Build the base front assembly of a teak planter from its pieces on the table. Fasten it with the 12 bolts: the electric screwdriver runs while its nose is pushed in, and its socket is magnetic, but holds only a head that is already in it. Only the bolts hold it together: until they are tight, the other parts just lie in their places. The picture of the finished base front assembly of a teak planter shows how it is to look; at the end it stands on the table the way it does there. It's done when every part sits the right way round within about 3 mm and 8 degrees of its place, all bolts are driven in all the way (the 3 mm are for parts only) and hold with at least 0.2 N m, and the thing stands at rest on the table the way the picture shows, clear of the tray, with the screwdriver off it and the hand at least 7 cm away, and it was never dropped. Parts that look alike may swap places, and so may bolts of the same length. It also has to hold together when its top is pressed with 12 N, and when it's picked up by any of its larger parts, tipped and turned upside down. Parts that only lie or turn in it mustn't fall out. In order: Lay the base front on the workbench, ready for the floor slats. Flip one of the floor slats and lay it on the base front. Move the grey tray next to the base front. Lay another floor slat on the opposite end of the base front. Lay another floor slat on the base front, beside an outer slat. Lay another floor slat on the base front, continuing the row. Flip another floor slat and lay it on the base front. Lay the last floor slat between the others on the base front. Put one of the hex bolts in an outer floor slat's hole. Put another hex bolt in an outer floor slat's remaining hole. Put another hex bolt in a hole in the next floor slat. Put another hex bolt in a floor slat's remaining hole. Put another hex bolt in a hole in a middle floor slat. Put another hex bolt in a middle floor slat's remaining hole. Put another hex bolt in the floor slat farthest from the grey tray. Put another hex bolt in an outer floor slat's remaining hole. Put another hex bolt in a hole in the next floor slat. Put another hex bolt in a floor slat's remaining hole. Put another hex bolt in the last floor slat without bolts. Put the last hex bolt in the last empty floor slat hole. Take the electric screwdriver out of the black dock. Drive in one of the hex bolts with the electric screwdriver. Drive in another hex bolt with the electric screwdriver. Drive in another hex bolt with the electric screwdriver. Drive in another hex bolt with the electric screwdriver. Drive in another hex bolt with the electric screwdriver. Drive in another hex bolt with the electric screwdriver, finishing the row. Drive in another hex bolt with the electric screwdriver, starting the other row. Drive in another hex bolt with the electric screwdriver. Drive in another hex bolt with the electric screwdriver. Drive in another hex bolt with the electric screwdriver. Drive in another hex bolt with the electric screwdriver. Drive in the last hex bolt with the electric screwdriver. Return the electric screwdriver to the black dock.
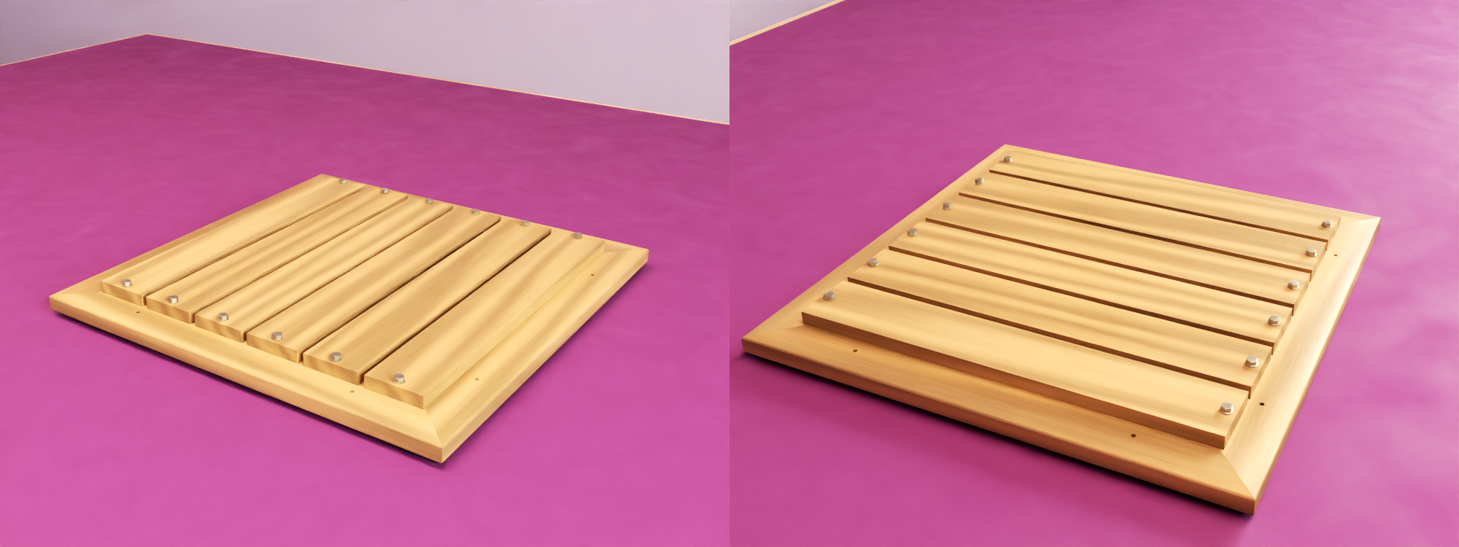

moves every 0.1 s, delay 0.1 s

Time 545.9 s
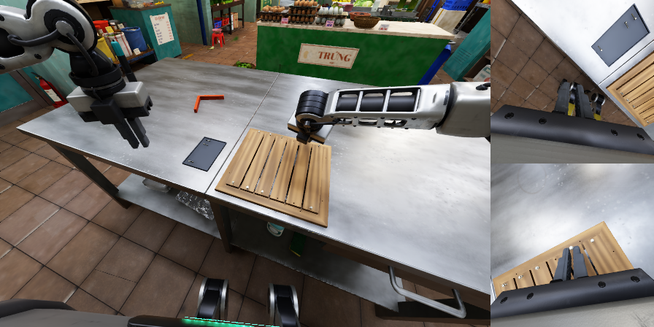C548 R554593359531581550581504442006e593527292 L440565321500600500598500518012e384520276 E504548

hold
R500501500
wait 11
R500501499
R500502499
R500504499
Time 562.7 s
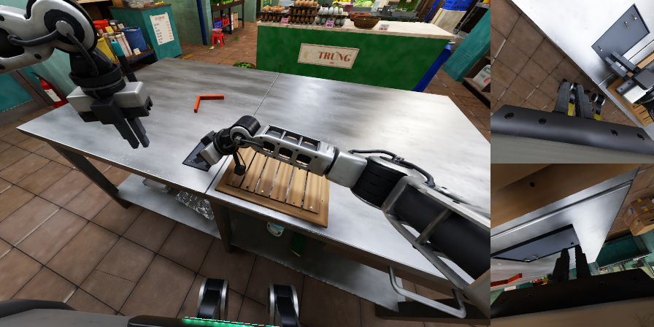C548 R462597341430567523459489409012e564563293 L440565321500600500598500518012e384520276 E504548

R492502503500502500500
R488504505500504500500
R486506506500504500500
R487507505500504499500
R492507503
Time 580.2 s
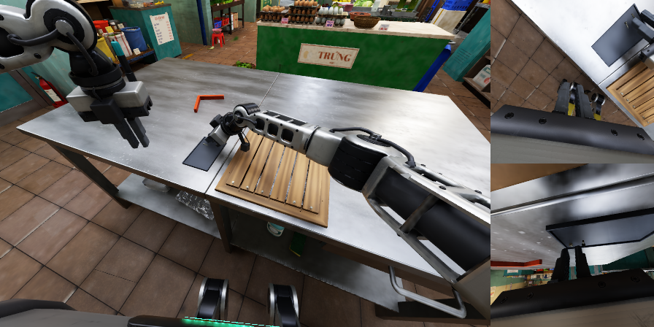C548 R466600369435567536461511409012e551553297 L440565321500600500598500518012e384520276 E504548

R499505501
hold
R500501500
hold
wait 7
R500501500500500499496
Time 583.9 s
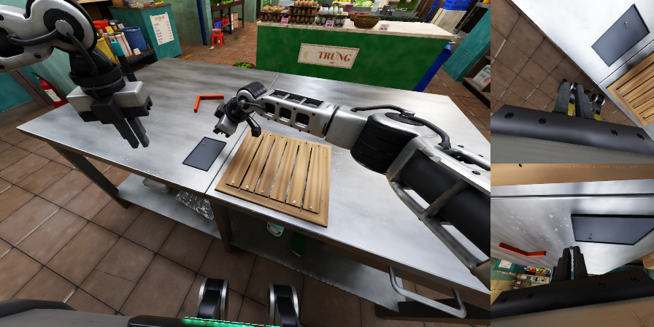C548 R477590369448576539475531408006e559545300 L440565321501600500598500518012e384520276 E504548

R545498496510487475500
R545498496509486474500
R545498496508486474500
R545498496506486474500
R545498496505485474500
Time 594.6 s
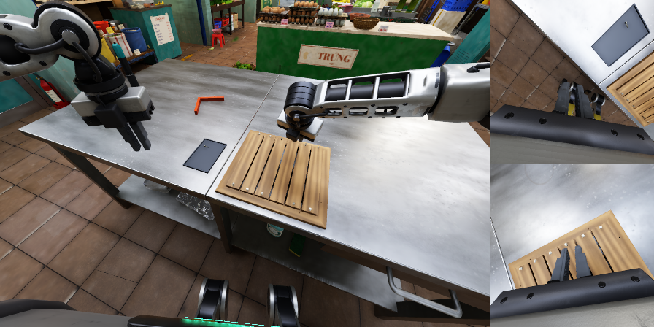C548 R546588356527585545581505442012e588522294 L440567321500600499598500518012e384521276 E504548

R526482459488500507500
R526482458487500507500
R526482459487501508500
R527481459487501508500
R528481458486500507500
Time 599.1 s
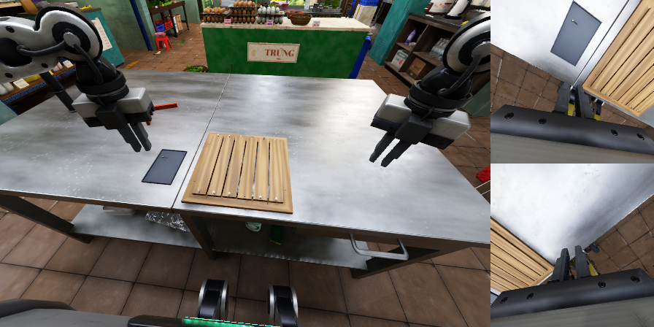C548 R575568311500600500580500440012e624518258 L440568321500600500598500518012e384521276 E504548

hold
hold
hold
hold
hold
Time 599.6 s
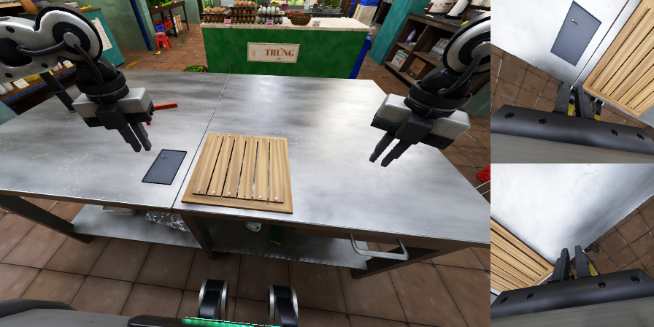C548 R575568311500600500580500440012e624518258 L440568321500600500598500518012e384521276 E504548

hold
hold
hold
L499501501500499499500
L498502502500497498500
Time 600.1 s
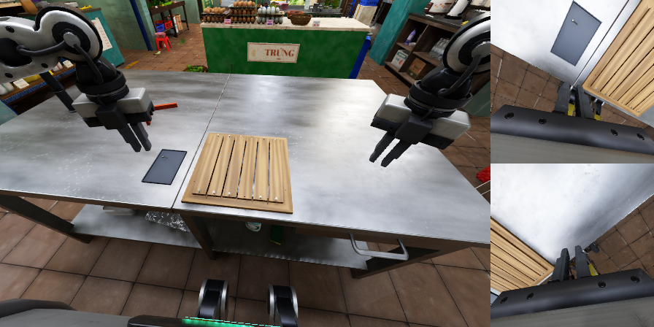C548 R575568311500600500580500440012e624518258 L440568321501600500598499519012e384521276 E504548

L496506506499493496500
L494512512497487491500
L491517517496481487500
L488519520494476485500
L487521522492474484500
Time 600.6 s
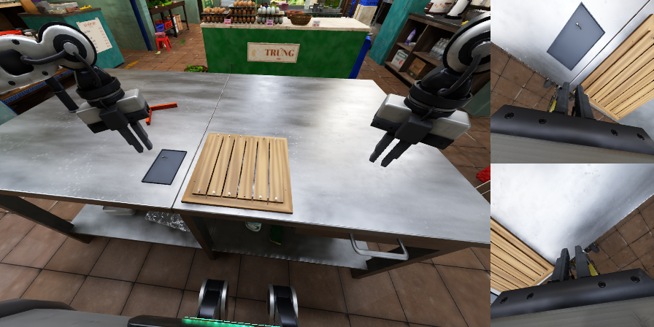C548 R575568311500600500580500440012e624518258 L437574327516599497590487541012e382524274 E504548

L487522523490474484500
L487522523489475485500
L488521523488476485500
L488520523486477485500
L487520523485477485500
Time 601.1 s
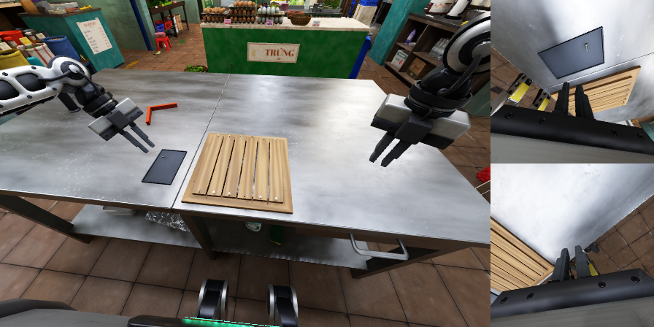C548 R575568311500600500580500440012e624518258 L430586340549587491552479583012e383532276 E504548

L487520523484478486500
L487520522483480487500
L489521519484484488500
L491522514488488491500
L494520509493493495500
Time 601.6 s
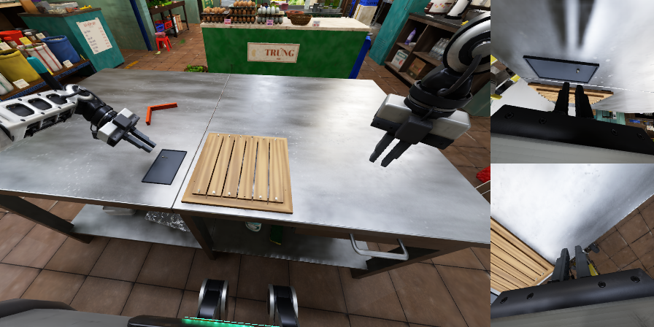C548 R575568311500600500580500440012e624517258 L424596350570570488521496598012e392539285 E504548

L497513504497497499500
L499508501499499500500
hold
hold
hold
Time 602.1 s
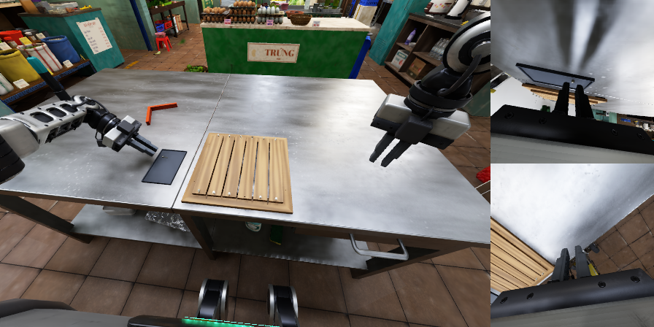C548 R575568311500600500580500440012e624518258 L423601352572568488516500599012e398544290 E504548

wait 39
L502501500
L504501500
L508503499
L512504499500499500500
L513506499
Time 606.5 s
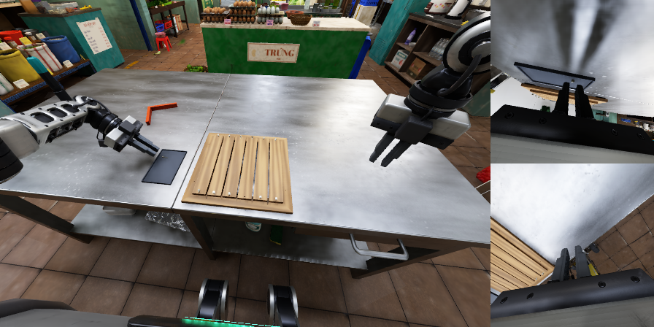C548 R575568311500600500580500440012e624518258 L425601351572568488516500599012e397544290 E504548

L510507499
L506507499
L503506500
L501504500
L500502500
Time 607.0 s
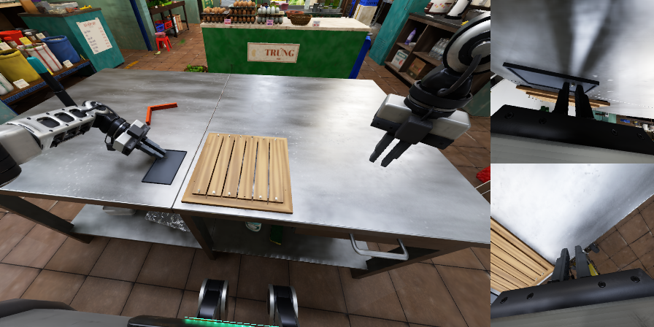C548 R575568311500600500580500440012e624518258 L429605351573568489515500599012e397546289 E504548

hold
hold
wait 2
Le500507498
hold
hold
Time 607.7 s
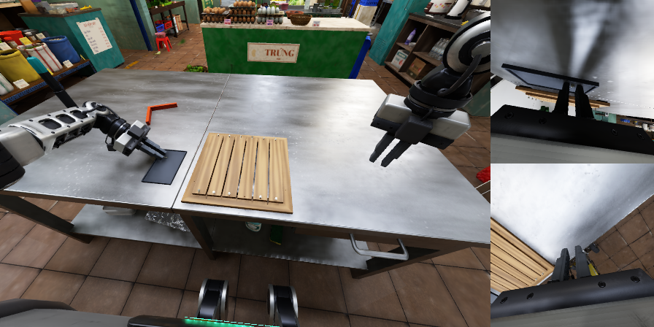C548 R575568311500600500580500440012e624517258 L429605351573568489515500599012e397547288 E504548

hold
hold
L500502500500500500496
hold
L500502500500500501497
hold
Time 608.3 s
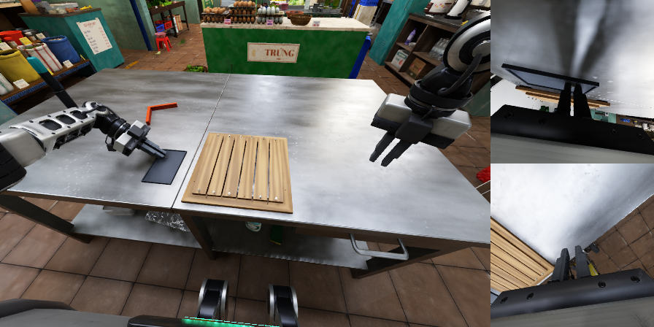C548 R575568311500600500580500440012e624517258 L429605351573568489515500599006e397547288 E504548

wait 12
L500500500
L500497500
L501490500
L502479500501500500500
L505474498504502502500
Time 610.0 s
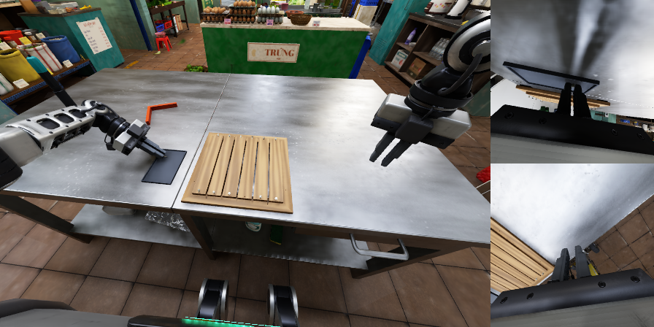C548 R575568311500600500580500440012e624517258 L429602351572568489515500599006e395545287 E504548

L513477493509504504500
L523484486513506507500
L531491481518508510500
L536497478521511512500
L539499476522513513500
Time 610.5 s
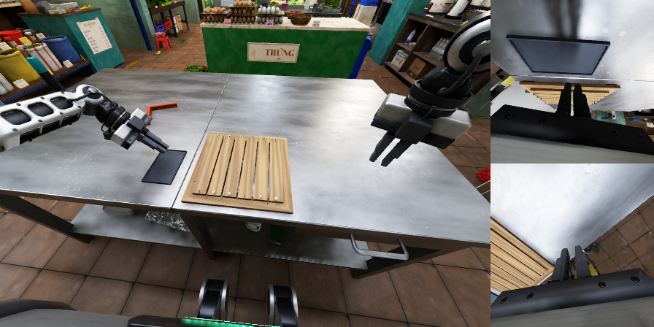C548 R575568311500600500580500440012e624517258 L440593345562578499527480594006e384539276 E504548

L541499476522514514500
L542498475521514515500
L542498475521514517500
L541498475520515518500e511494517
L541498475519515518500
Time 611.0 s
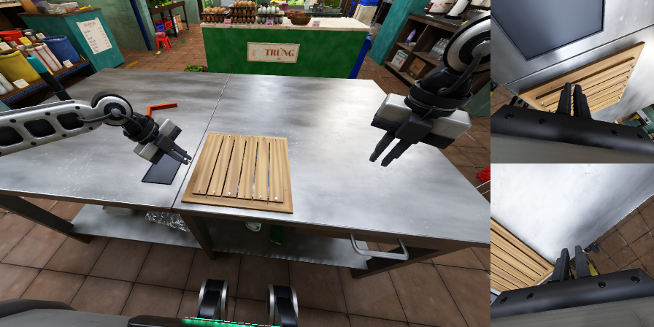C548 R575568311500600500580500440012e624517258 L462593332539590520557459571006e385536277 E504548

L540497475518515519500
L541497475517515520500
L541496477516515521500
L540496477515515522500
L540496476514514523500e577494544
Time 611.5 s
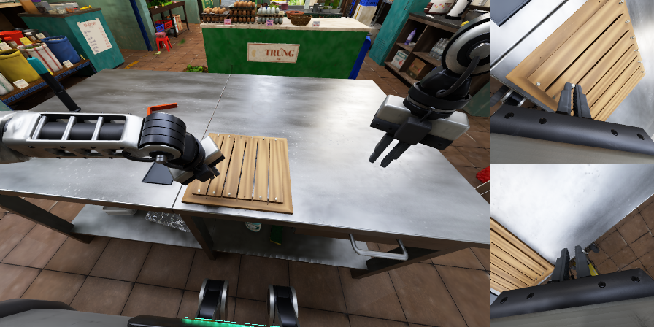C548 R575568311500600500580500440012e624518258 L484592318514590541587469538006e408537299 E504548

L538497476513513522500
L533501479510511520500
L526506483507509515500e563492511
L515513490504505509500e540491505
L506515496
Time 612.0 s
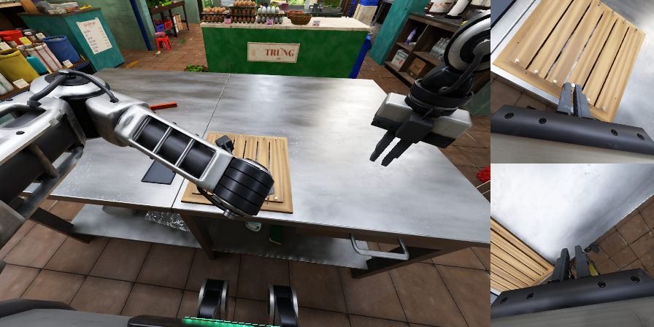C548 R575568311500600500580500440012e624517258 L500591308495583556598495516006e439533309 E504548

L501512499500501501500
L500506500
hold
L500501500
hold
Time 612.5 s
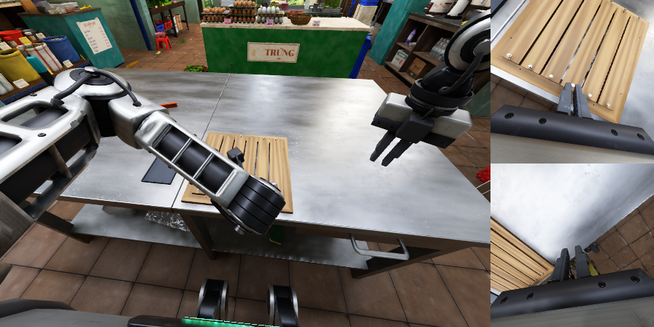C548 R575568311500600500580500440012e624517258 L501596307493582557599498514006e444533310 E504548

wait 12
L500501500
L499503500
L499505500
L499505500
L499504500
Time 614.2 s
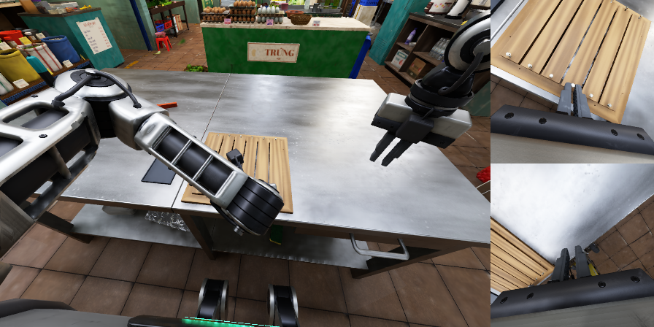C548 R575568311500600500580500440012e624517258 L501597307493582557599498514006e444534310 E504548

L499503500
L500503500
L500503500
hold
L500501500
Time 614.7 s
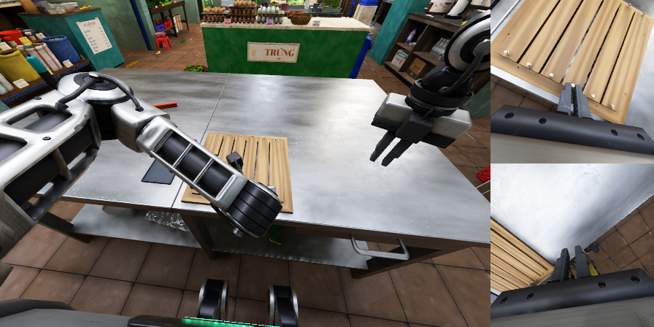C548 R575568311500600500580500440012e624517258 L501599307493582557599498514006e444534310 E504548

hold
hold
hold
hold
Le505490501
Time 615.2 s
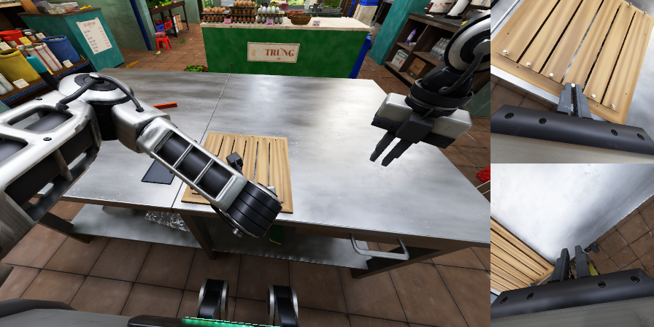C548 R575568311500600500580500440012e624517258 L501599307493582557599498514006e444535310 E504548

L500500500500499500506
hold
L500499500500500500500
hold
hold
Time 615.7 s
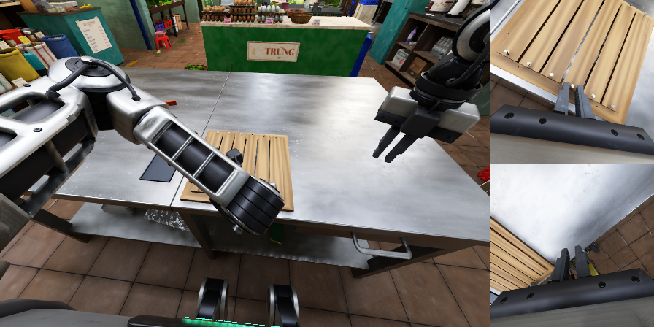C548 R575565311500600500580500440012e624517258 L501597307493582557599498515012e445529310 E504548

hold
hold
hold
hold
hold
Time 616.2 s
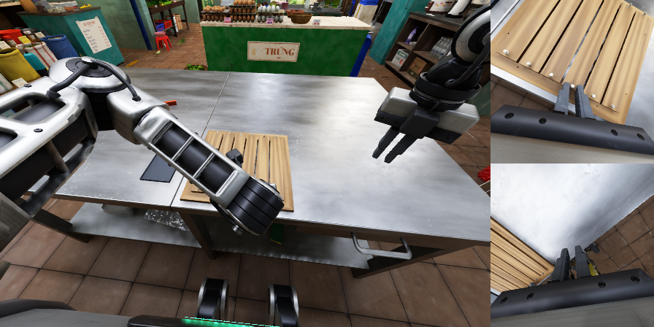C548 R575565311500600500580500440012e624517258 L501597307493582557599498515012e445530310 E504548

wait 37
L500499500
L500497499
L500492498
L499484497
L495478497498500500500
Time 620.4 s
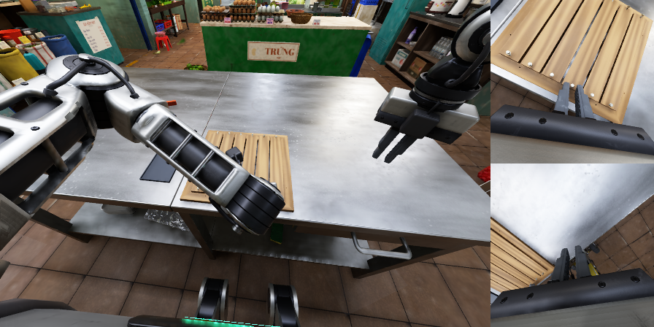C548 R575565311500600500580500440012e624517258 L501594307493582557599498515012e445529310 E504548

L486477500495500499500
L475479504493500499500
L466482508490500499500
L461484510488500499500
L458485511488500499500
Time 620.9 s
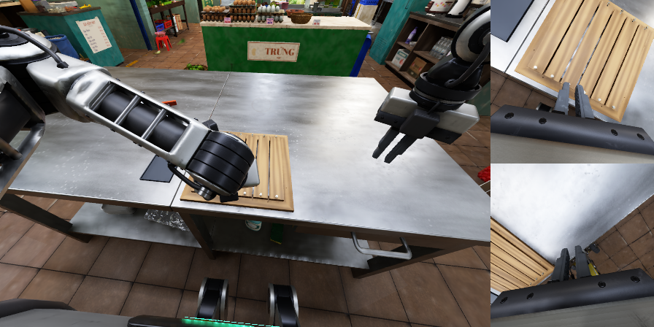C548 R575565311500600500580500440012e624517258 L487582309495589545599498515012e422520305 E504548

L457485511488500499500
L457484512487500499500
L457484512487500499500
L457484512488500499500
L457484511488500499500
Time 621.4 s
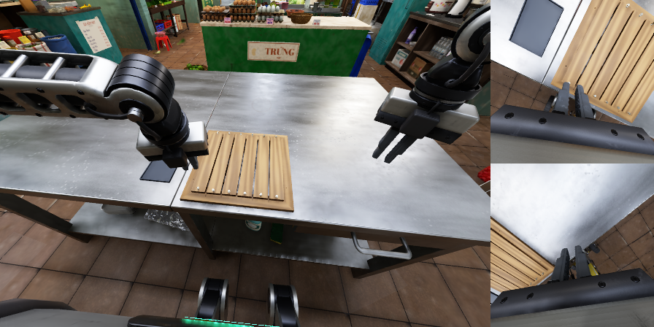C548 R575565311500600500580500440012e624517258 L466575314497597525599499515012e398518292 E504548

L457484511488500499500
L458485511488500499500
L461485510489500499500
L468488507491500500500
L480492505494500500500
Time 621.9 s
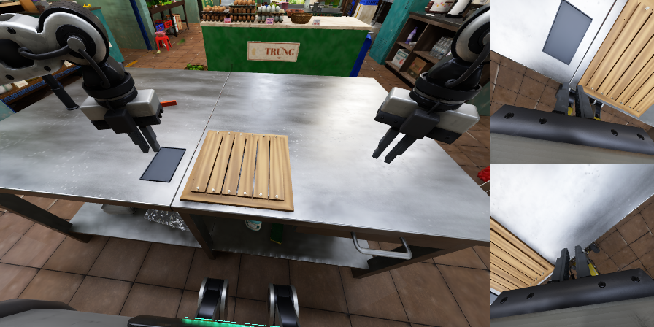C548 R575565311500600500580500440012e624517258 L443566320500600503599499515012e385519277 E504548

L490496503497500500500
hold
hold
hold
L500500500
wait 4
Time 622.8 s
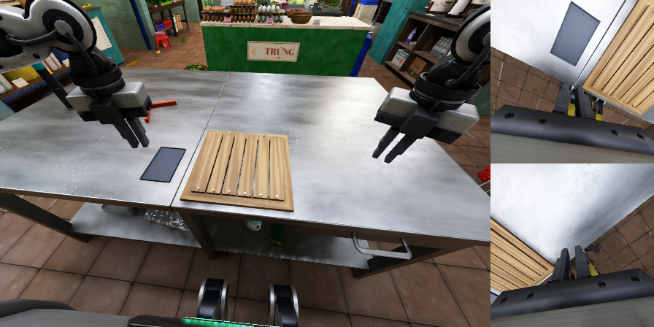C548 R575565311500600500580500440012e624517258 L440565321500600500599500515012e384520276 E504548

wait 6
L499500500 B500500502
R498500502500499500500 L497500499500499500500 B500500507
R494500504500498500500 L494500497500498500500 B500500515
R491500507500498500500 L491500495500497500500 B500500522
R490500508500497500500 L489500493500497500500 B499500529
R490500508500497500500 L489500493500497500500 B499500535
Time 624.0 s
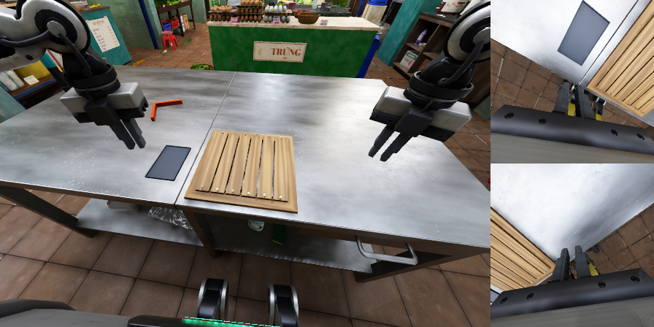C548 R572565313500600500582500442012e621516263 L437565319500600500598500518012e381520271 E504548

R489499507500497500500 L489500493500497500500 B499500542
R489500507500497500500 L490500493500497500500 B499500548
R490500507500497500500 L490500493500497500500 B499500554
R491500506500497500500 L491500493500497500500 B499500559
R491500506500497500500 L491500494 B499500564
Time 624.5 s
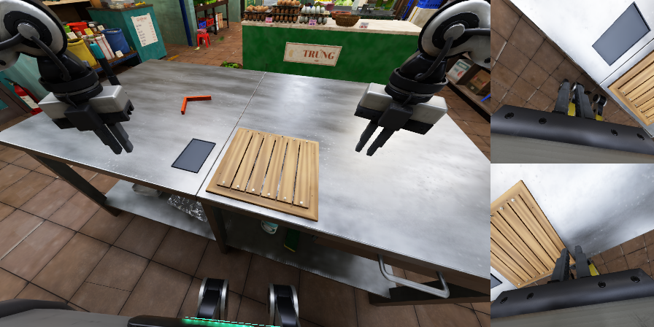C548 R567565317500600500585500447012e617515270 L432565316500600500597500524012e378522264 E504548

R491500506 L492500494499498500500 B499500569
R492500505501498500500 L492500494499497500500 B499500573
R493500504501498500500 L493500494 B499500576
R494500504500498500500 L494500495500498500500 B498500579
R494500504500498500500 L495500496 B498500582
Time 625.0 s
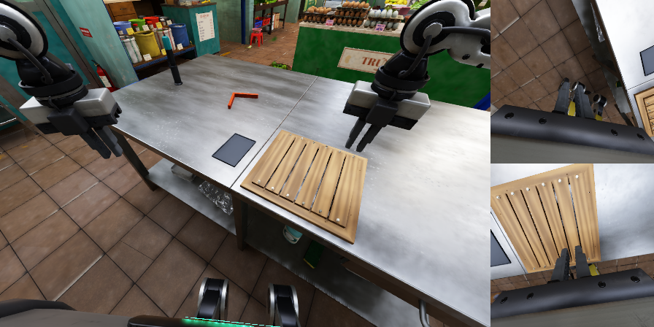C548 R563565320500600500587500451012e614514274 L428565312500600500596500528012e375523259 E504548

R495500503 L496500497500499500500 B499500584
R496500502500499500500 L497500497500499500500 B499499585
R497500502500499500500 L497500498 B498499586
B498500586
R499499500 L499500499 B499500585
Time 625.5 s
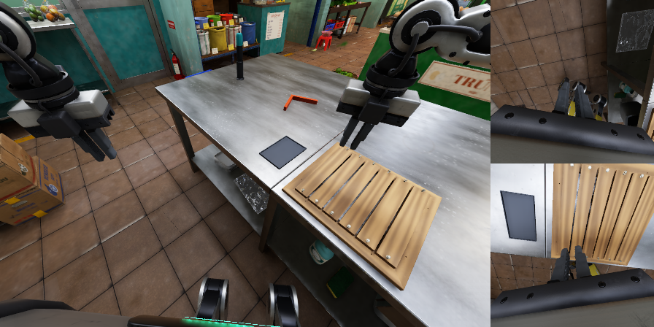C548 R560565321500600500588500453012e614514273 L426565311501600500596500529012e376523260 E504548

B499500584
R501500499 L501500501 B499500583
R502500498 L501500501 B498500581
R503500498500501500500 L502500502 B498500578
R504500498 L504500503500501501500 B499500574
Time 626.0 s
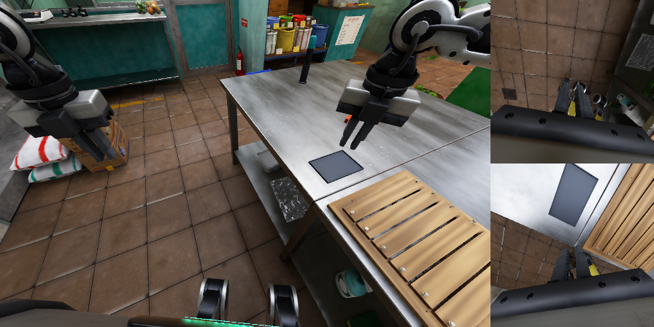C548 R561565321500600500588500452012e613514275 L426565311501600500596499529012e375523257 E504548

R505500497500501500500 L505500504 B499500570
R506501497500502500500 L506500504500502500500 B499500566
R507500496 L506500504 B499500562
R507500495500502500500 L507500505500502500500 B499500557
R508500495500503500500 L508500506500502500500e504494508 B499500551
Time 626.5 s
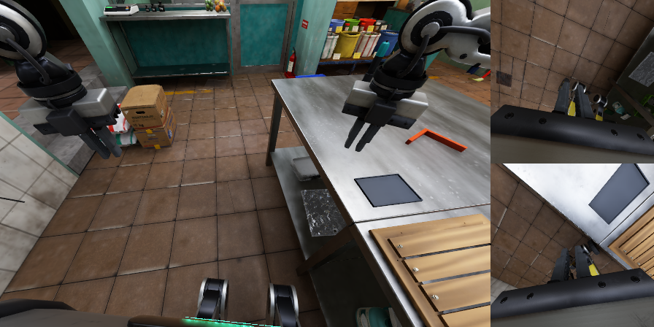C548 R563565319500600500587500450012e616515270 L429565313500600500596500527012e377523264 E504548

R509500494500503500500 L509499506500503500500 B499500544
R510500494500502500500 L509499507500503500500 B499500538
R511500494500503500500 L510501507500503500500 B500500532
R510500493500503500500 L510500507500503500500 B500500525
R510500492500503500500 L511500507500503500500 B500500518
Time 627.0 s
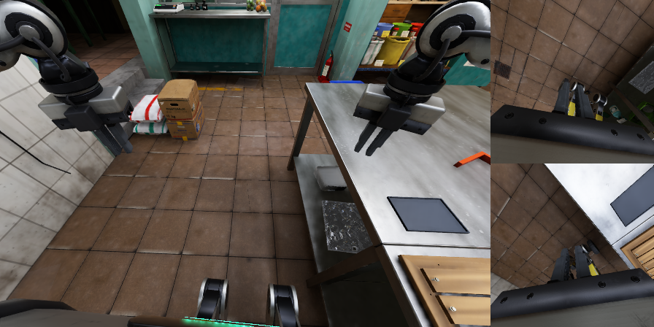C548 R568565316500600500584500446012e619516266 L433565316500600500597500522012e380521269 E504548

R511500492500503500500 L511500507500503500500 B499500511
R511500492500503500500 L511500507500503500500 B500500504
R510500493500503500500 L511500506500503500500 B504500500
R508500495500503500500 L509500505500503500500 B510500499
R505500497 L505500504 B516500500
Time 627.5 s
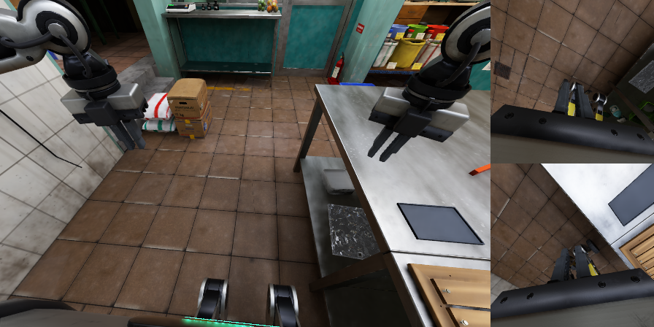C548 R574565312500600500581500441012e623517260 L439565320500600500599500517012e383520275 E504548

B523500500
B529500499
R500501500500500500500 L501501501 B535500499
B541500499
B547500499
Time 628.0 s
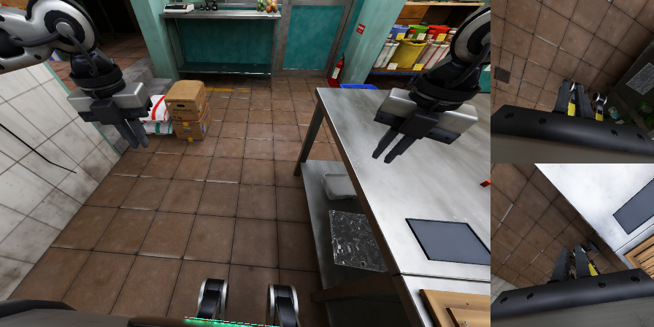C548 R575565311500600500580500440012e624518261 L441565321500600500599500515012e385520279 E504548

R501500500 B551500498
L501500501 B556500498
R501500500 B560500498
B564499498
B567499498
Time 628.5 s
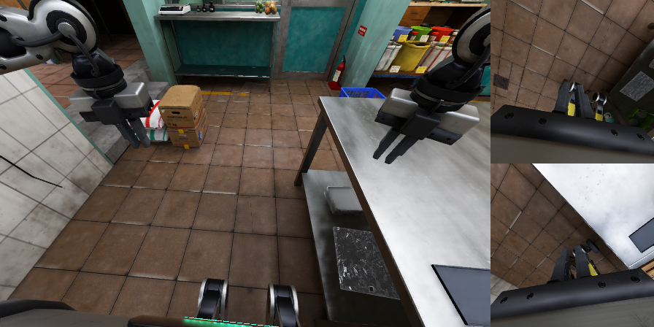C548 R575565311500600500580500440012e624518261 L441565321500600500599500515012e385519280 E504548

B569500498
B571500498
R499500500 L499500501 B573500497
L500500501 B574500497
B575500498
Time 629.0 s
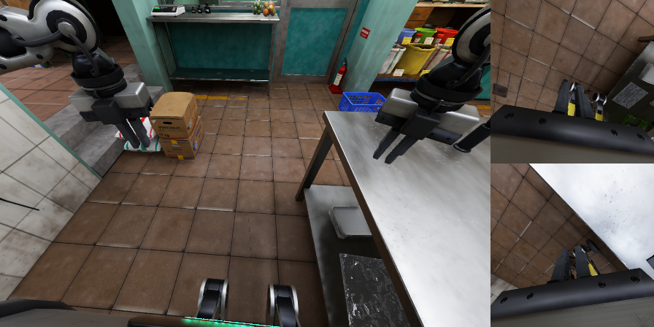C548 R575565311500600500580500440012e624518258 L441565321500600500599500515012e385519277 E504548

B575500498
B574500498
B572500498
B570500498
B567500497
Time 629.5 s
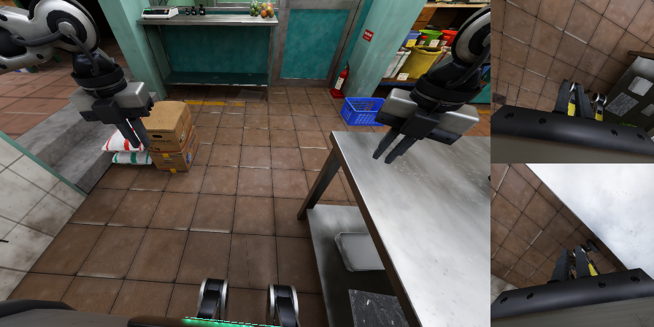C548 R575565311500600500580500440012e624518258 L441565321500600500599500515012e385519277 E504548

B565499498
B561499498
L500500499 B557500498
B553500498
L499500499 B548500499
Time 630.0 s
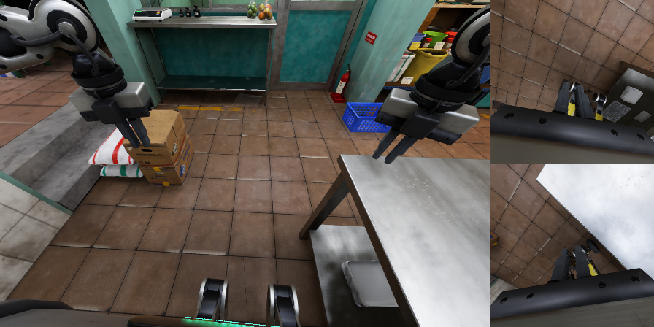C548 R575565311500600500580500440012e624518260 L441565321500600499599500515012e385519279 E504548

R500500500 B542500499
B537500499
B531500499
B525500499
B518500499
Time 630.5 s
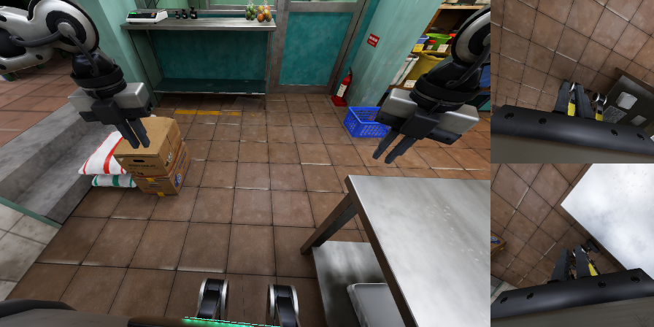C548 R575565311500600500580500440012e624518259 L441565321500600499599500515012e385519277 E504548

R499500500 L499499499 B512500500
hold
hold
hold
hold
